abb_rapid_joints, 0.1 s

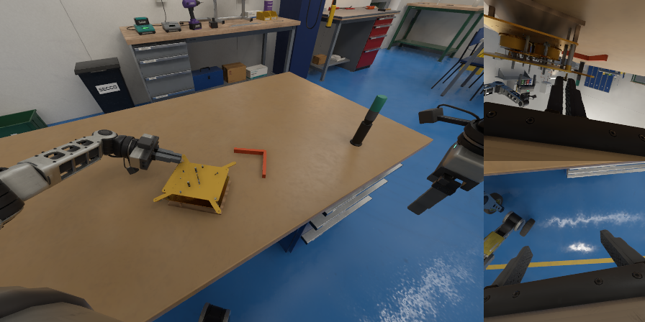R joints 80 63 -74 107 88 -98 -10, 423 -300 195, 0 0 -100, 79 -61 0, 108. L joints 37 57 -47 58 145 -78 76, 480 324 93, 22 -92 -32, 97 24 0, 6. Torso joints 387. Base. Head 14 45. Camera 119 19 503, 69 17 -71, 24 -97 0
T_ROB_R: MoveAbsJ [80.1,63.2,-73.5,106.8,87.8,-98.5,-10.0], vmax, fine, tool0;
T_ROB_R: g_MoveTo 108.0;
T_ROB_L: MoveAbsJ [37.2,57.5,-47.4,58.1,144.5,-78.1,75.6], vmax, fine, tool0;
T_ROB_L: g_MoveTo 6.1;
Set_torso [387.4];
Set_base [0.0,0.0,0.0];
Set_head [13.7,45.0];

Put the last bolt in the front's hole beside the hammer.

T_ROB_L: MoveAbsJ [37.4,57.1,-47.4,57.5,144.4,-78.5,75.4], vmax, fine, tool0;
T_ROB_L: g_MoveTo 0.4;
Set_base [-0.1,0.0,0.0];
